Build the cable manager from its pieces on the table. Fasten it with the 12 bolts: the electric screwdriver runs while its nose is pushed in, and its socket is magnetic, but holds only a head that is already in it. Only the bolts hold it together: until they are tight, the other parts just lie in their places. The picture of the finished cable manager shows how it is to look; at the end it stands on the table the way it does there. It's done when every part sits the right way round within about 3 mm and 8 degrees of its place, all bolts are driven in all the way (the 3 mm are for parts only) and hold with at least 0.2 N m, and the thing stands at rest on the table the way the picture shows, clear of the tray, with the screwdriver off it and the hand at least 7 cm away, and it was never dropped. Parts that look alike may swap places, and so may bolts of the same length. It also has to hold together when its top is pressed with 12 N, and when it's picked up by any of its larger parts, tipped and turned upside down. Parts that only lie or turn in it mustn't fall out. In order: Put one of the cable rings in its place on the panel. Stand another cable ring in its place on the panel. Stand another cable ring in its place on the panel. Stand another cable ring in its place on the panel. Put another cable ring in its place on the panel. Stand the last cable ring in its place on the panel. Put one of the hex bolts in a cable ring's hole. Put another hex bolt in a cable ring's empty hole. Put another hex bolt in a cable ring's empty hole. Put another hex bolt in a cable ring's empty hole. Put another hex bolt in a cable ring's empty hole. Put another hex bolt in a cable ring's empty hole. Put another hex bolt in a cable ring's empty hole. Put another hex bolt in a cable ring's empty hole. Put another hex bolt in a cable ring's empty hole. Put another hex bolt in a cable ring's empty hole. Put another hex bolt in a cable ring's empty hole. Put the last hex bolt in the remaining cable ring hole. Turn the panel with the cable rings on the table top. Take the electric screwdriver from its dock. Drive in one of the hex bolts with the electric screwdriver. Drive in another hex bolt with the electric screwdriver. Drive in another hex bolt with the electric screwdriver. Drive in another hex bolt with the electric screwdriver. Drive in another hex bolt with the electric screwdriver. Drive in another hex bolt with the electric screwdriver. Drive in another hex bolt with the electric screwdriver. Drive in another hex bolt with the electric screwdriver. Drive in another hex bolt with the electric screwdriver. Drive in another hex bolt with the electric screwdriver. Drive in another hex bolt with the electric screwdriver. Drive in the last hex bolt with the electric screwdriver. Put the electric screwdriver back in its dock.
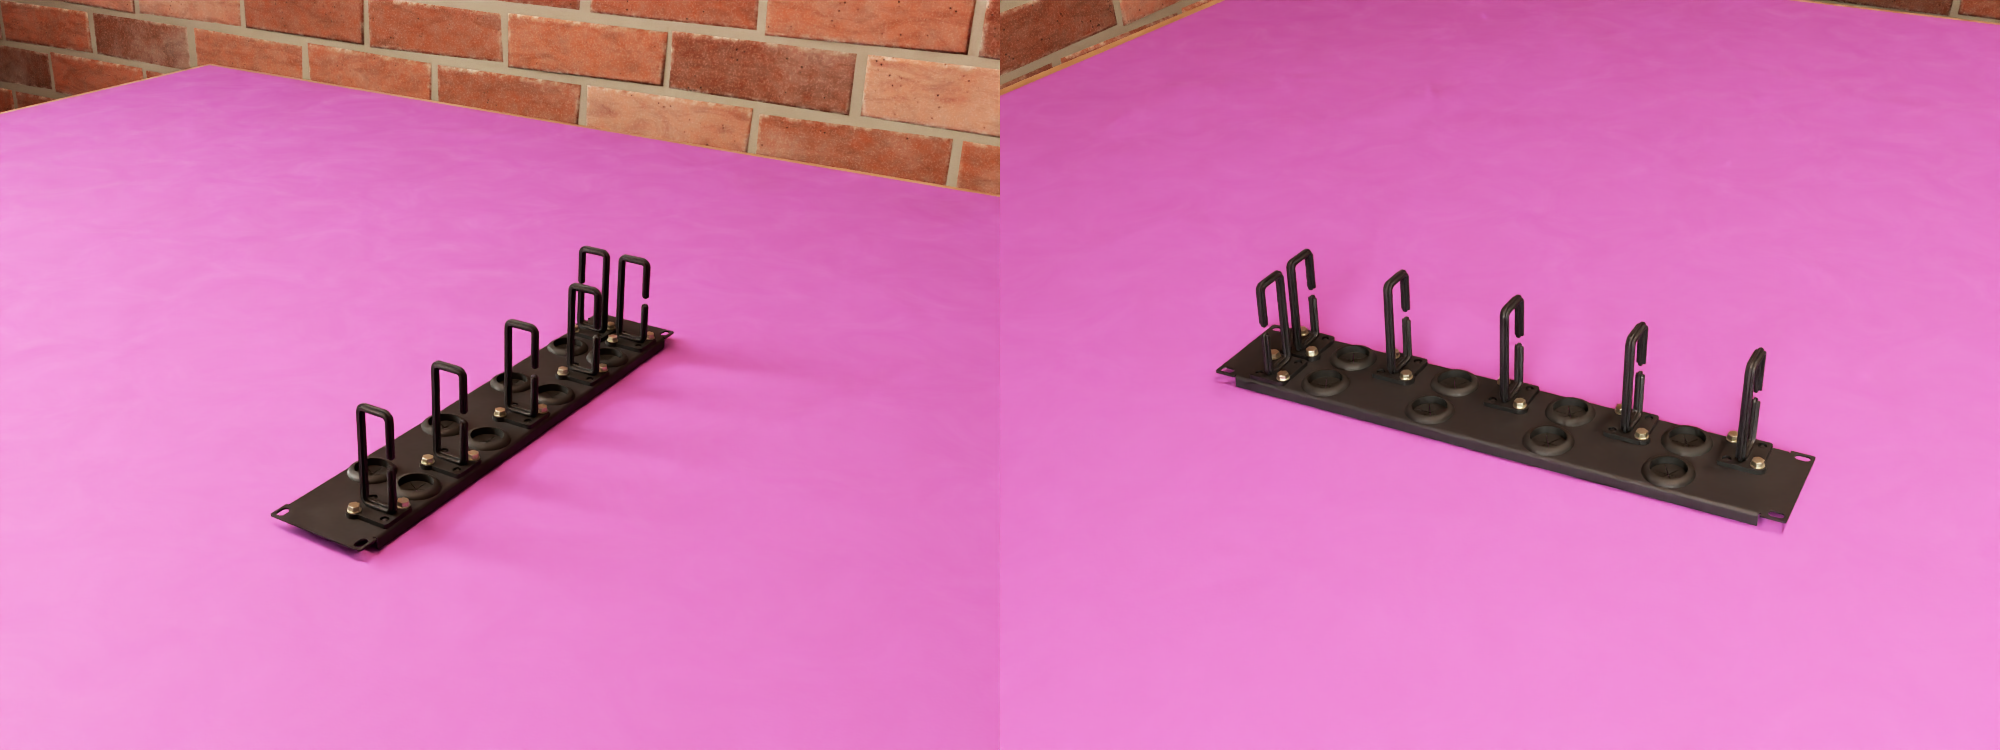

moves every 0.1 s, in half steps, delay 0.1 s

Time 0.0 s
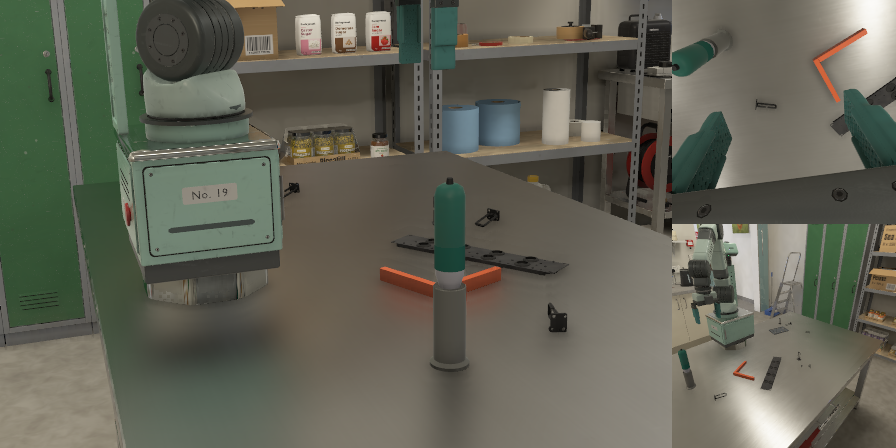C515 R526525538500600500470500595094e463425569

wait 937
R500502502500500500486
R504506512500496500500
R506510523500492500500
R508514539500488500500
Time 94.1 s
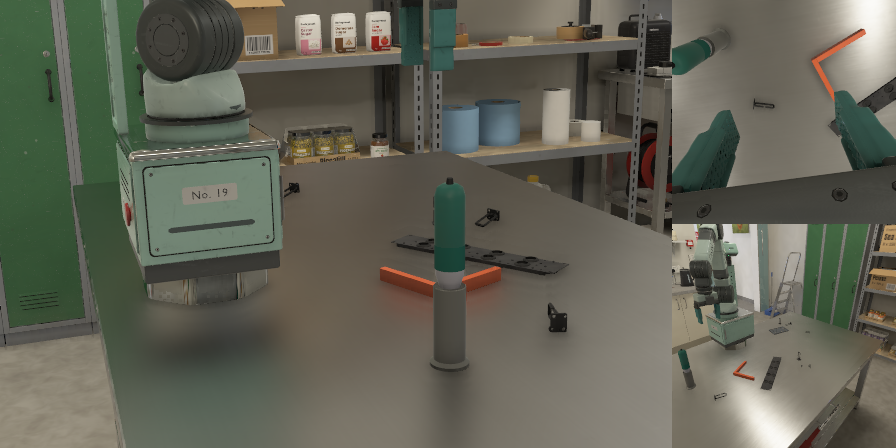C515 R527526540500600500467500594080e463425569

R511520557500482500500
R511530573500476500500
R513538587500472500500
R512540593500472500500
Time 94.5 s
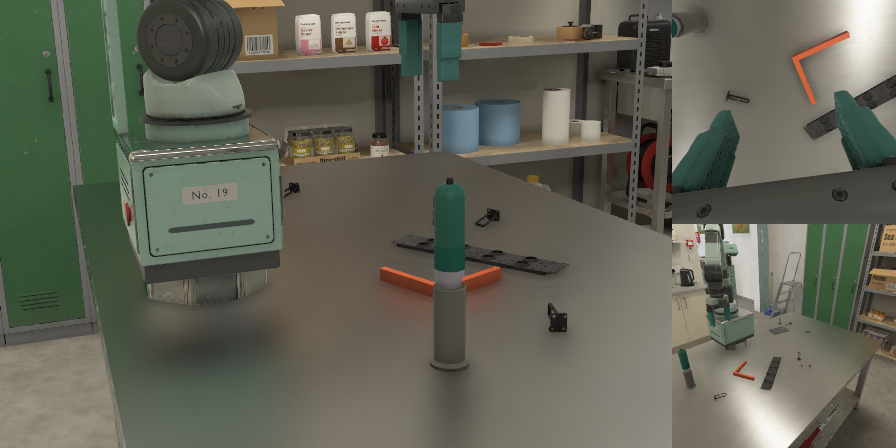C515 R529531553500600500454500589080e464426571

R513542597500472500500
R514542595502472500500
R514542593502470500500
R518542590500470500500
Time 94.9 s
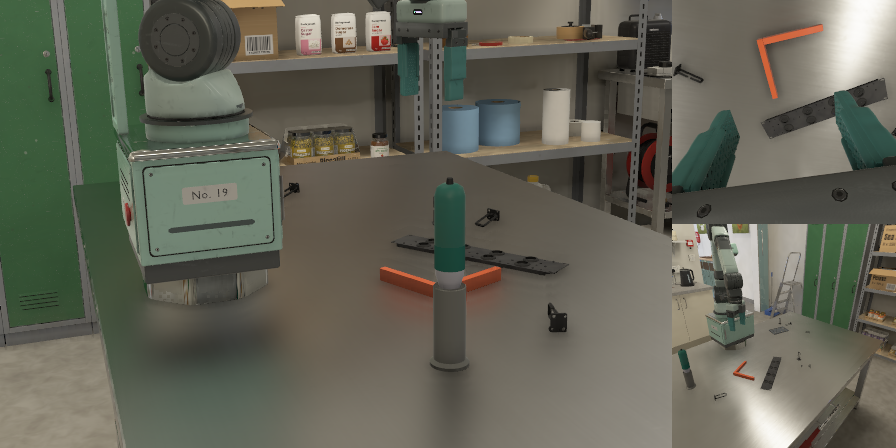C515 R532541576500600500434500575080e472427574

R519544588500470500500
R516542593502470500500
R512540593502472500500
R510538592500472500500
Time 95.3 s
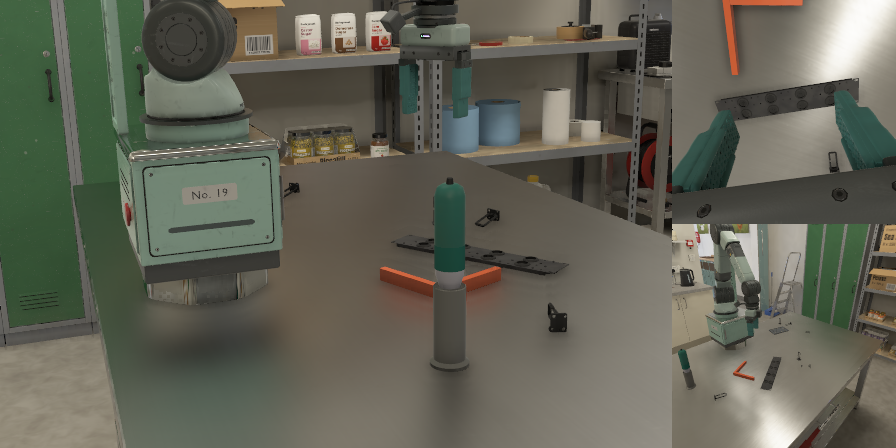C515 R535550595499600500419499559080e483431578

R512538593500472498500
R517540597502470500500
R521538598502470500500
R518536594500470500500
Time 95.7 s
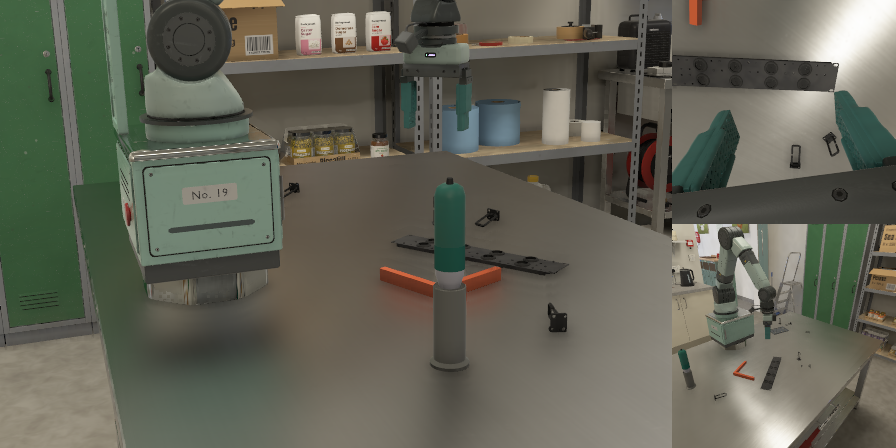C515 R538558613499600500410499543080e492436584

R516534593500472498500
R514538595502472500500
R515542597502470500500
R517542597500470500500
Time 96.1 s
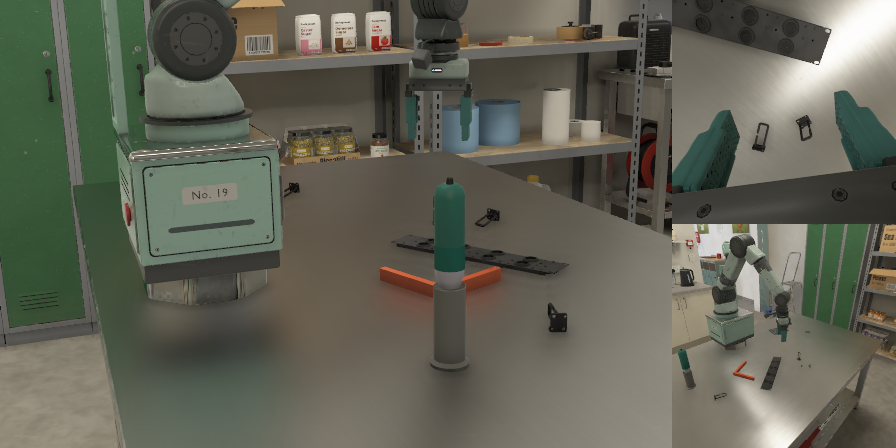C515 R542567636499600500402499520080e504447598

R517542597500472498500
R513542587502474498500
R512542577502474500500
R511536559500480500500
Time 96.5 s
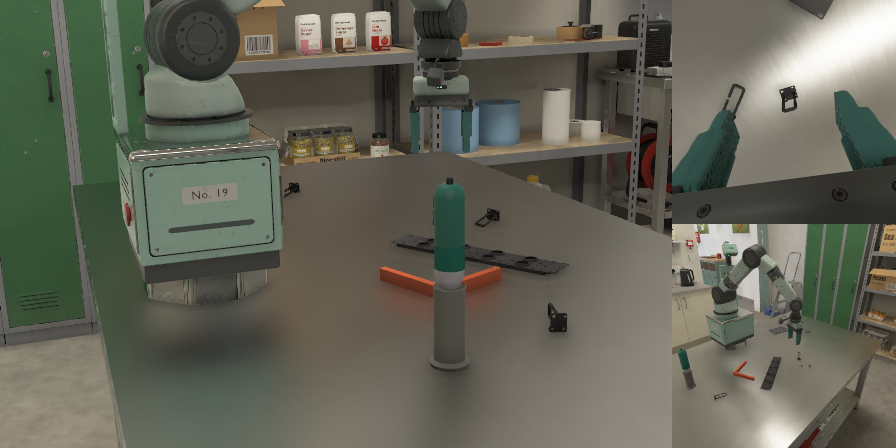C515 R544575653500600500400500502080e509456607

R511528543500486500500
R506518525502492500500
R502510512502496500500
R501504506500498498500
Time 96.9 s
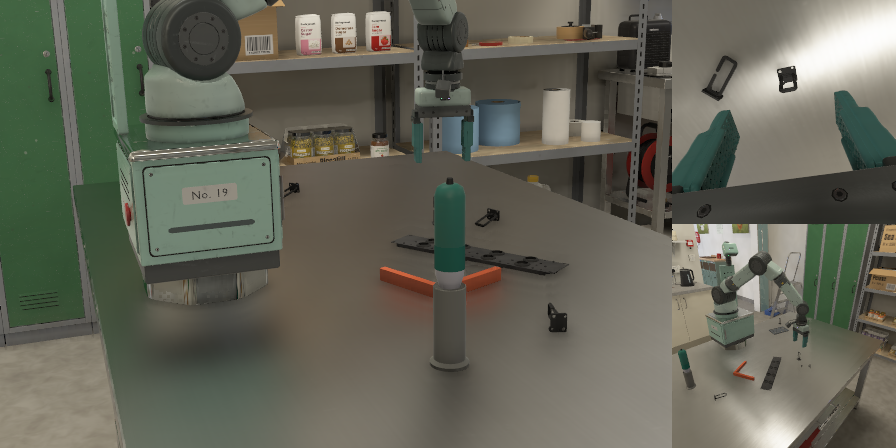C515 R546580661499600500400499492080e513464614

hold
R500500500500500500500
hold
hold
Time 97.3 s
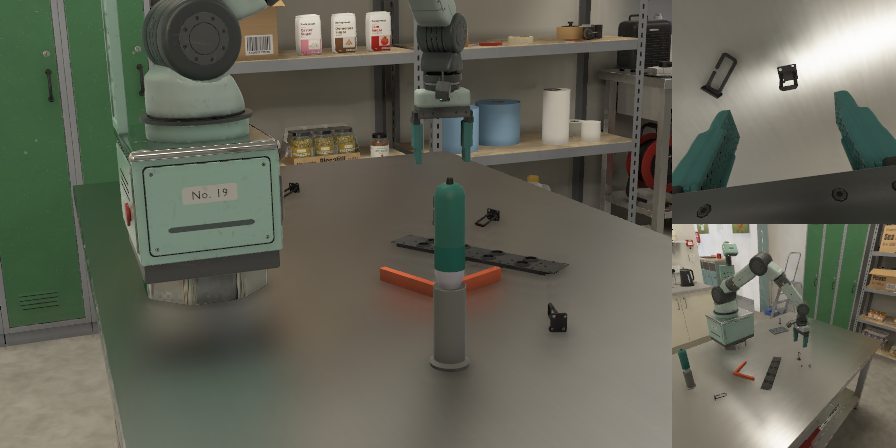C515 R546581662500600500400500492080e513464614

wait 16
R500504500500500500470
R498514502
R497528505
R495542505500500498500
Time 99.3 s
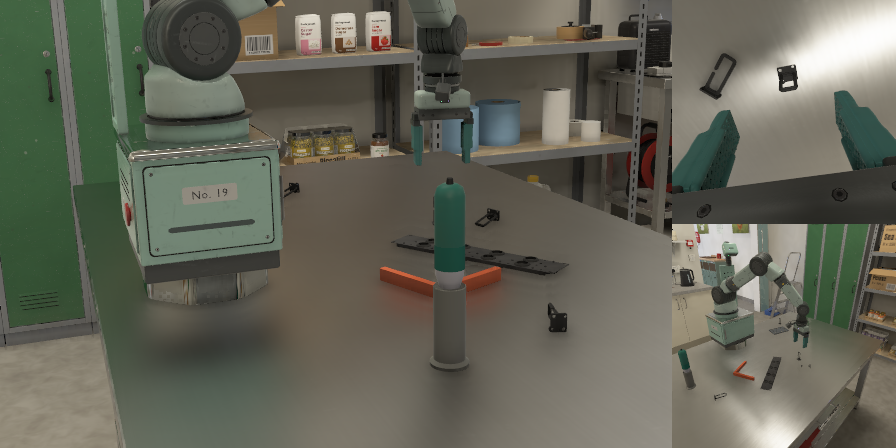C515 R546583662500600500400500492070e514466615

R494544503
R496534503
R500520500
hold
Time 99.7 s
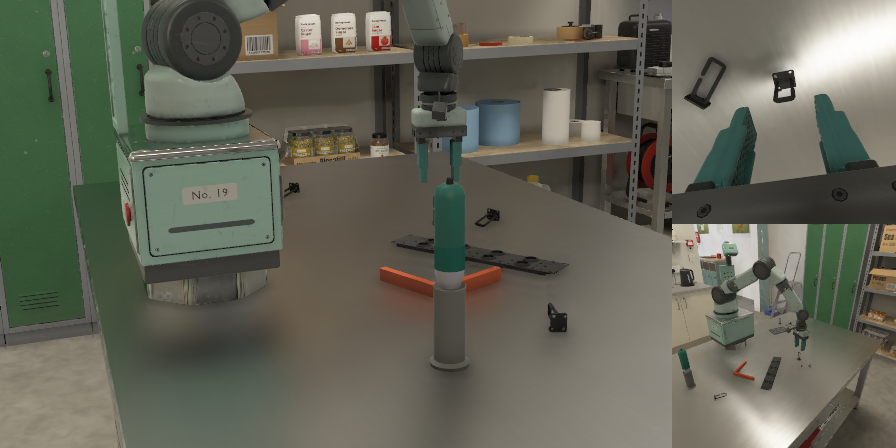C515 R545591663500600500400500492050e515470618

hold
hold
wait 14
R498504500
R498512498
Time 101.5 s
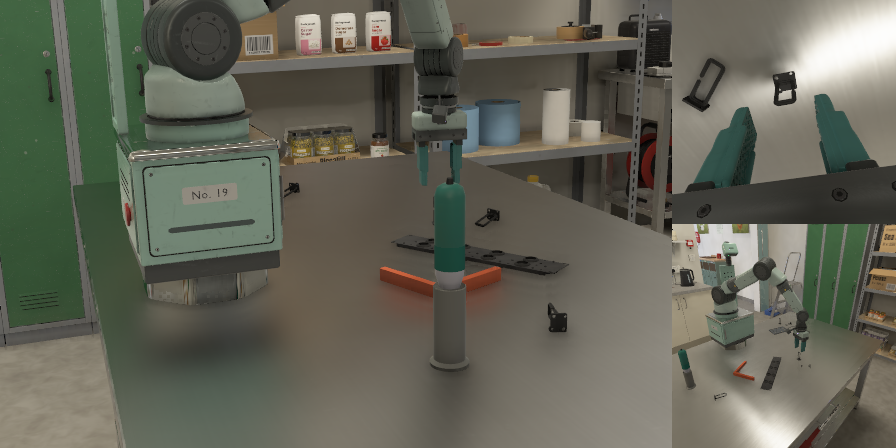C515 R545591663501600500400501492050e515470618

R500522498
R500532500
R500538502
R498536500
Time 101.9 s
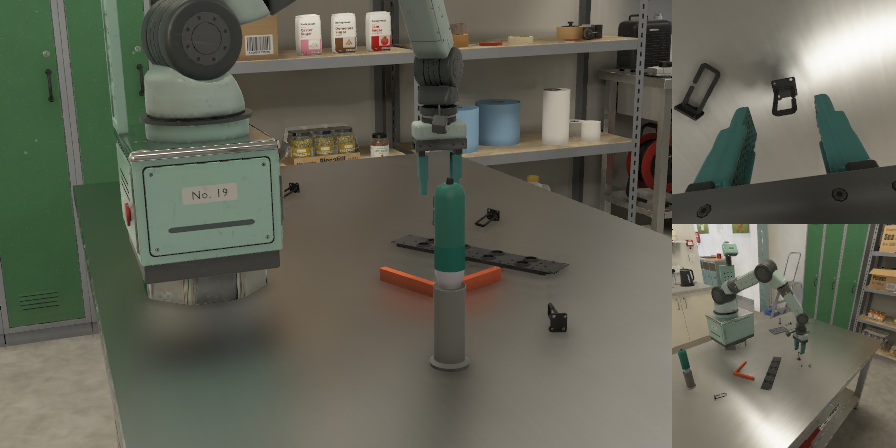C515 R545596662500600500400500492050e516473620

R498526500
R498518500
R500508500
hold
